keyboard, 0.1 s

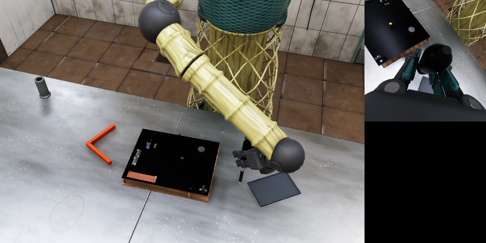R 191 862 665, -29 76 58, 90 0 44, 29. Base. Camera 1762, 0 73 69, 100 0 0

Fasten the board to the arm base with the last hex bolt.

> f1 x10
